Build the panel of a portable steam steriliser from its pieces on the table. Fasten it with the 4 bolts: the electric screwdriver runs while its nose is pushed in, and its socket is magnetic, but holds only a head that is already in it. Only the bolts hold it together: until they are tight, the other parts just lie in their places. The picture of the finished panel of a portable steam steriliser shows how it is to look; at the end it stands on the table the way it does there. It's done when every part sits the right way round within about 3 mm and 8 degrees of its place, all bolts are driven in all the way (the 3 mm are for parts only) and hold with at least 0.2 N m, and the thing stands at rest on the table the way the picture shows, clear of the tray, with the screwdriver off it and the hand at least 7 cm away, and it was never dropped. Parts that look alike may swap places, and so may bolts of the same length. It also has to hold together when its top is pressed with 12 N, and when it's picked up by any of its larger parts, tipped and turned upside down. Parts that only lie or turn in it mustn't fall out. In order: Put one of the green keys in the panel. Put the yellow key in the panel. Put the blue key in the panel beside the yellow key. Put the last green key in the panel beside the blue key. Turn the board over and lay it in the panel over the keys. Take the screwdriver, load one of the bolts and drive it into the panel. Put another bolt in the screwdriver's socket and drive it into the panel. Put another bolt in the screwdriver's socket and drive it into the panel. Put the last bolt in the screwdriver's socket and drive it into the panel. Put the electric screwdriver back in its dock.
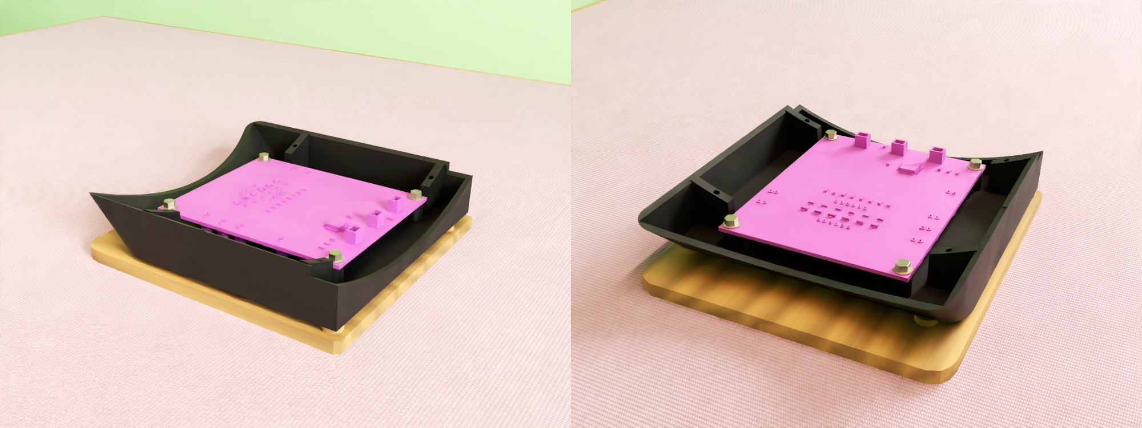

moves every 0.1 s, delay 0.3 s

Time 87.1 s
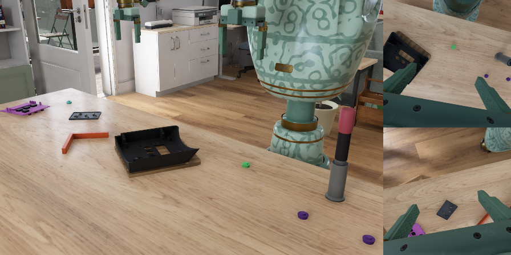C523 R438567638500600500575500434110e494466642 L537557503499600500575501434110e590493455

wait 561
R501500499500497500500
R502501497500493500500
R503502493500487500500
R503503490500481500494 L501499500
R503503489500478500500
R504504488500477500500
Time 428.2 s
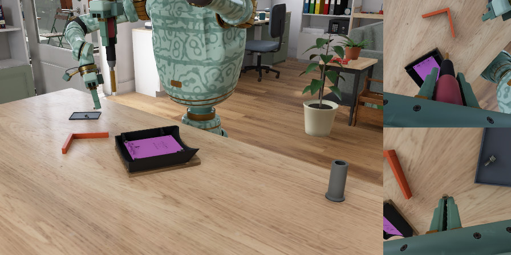C523 R415621586525593472473535590004e379556669 L440555543500600500536500593034e509514524

R509493483484482502500
R510492483483483503500
R510492483483483503500
R510493483483482503500
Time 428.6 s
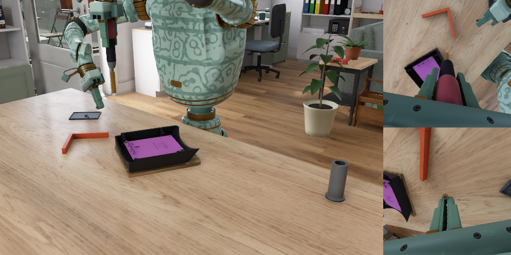C523 R420618578536585462448552567004e380557667 L440556543500600500536500593034e509515524

R510493483483483503500
R510492483482484504500
R511492484481484505500
R510492484481486506500
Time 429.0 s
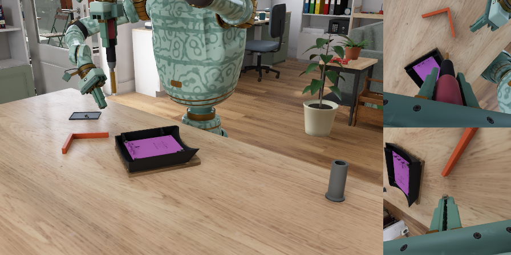C523 R425615571544576452431563536004e381560665 L440556543500600500536500593034e509515524

R510492483481487506500
R509493483481487506500
R509492483480487507500
R509491485479487507500
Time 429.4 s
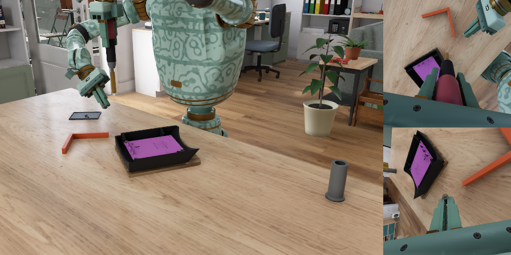C523 R429611563552564444422563500004e382564663 L440556543500600500536500593034e509515524

R509492485479488507500
R509492484479490507500
R509491484478491508500
R509491485478492509500
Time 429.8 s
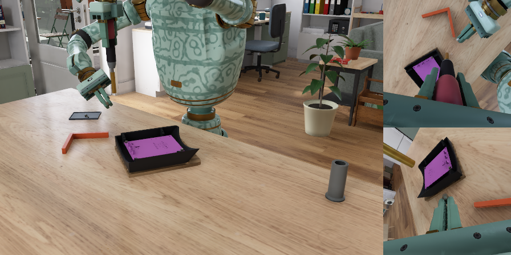C523 R433608556559551437420550466004e385569660 L440556543500600500536500593034e509515524

R510491485478492509500
R509491485479492508500
R507493488483494506500
R505496492488496505500
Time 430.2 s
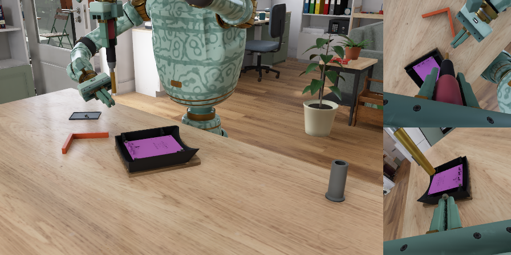C523 R437605549564536432423526442004e390577657 L440556543500600500536500593034e509515524

R503498496493498503500
R502498499
hold
hold
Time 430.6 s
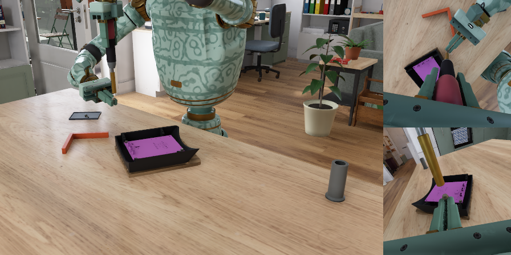C523 R440602544567525430428502431004e396583653 L440556543500600500536500593034e509515524

hold
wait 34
L500500501
L499502501
L499505502
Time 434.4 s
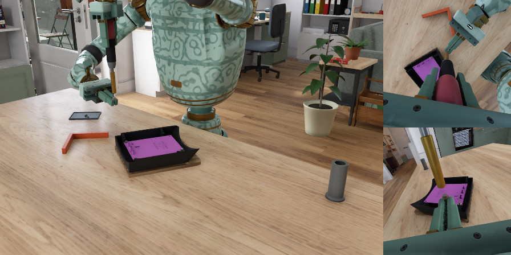C523 R441602543567523430428501431004e396584653 L440556543500600500536500593034e509515524

L499507502
L499506501
L500505501
L500505501
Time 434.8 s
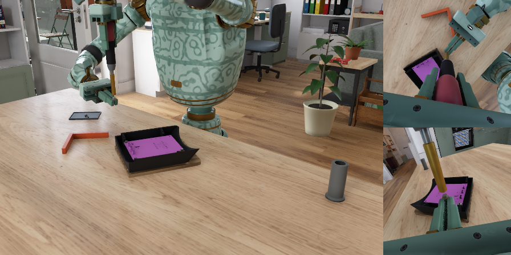C523 R441602543567524430428501431004e396584653 L440558544500600500536500593034e509516524

R500498500499500500500 L501504501
L501504501
L501505500
L501505501e499508499
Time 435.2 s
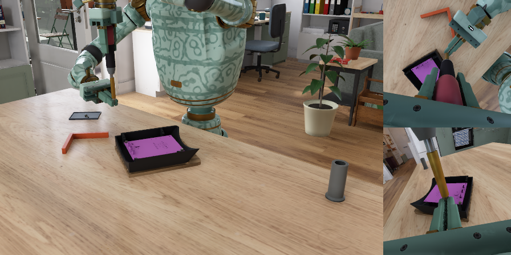C523 R441602543567524430428500431004e396584653 L439561544500600500536500593034e508517524

hold
R501496501 L501504501
hold
L501501501
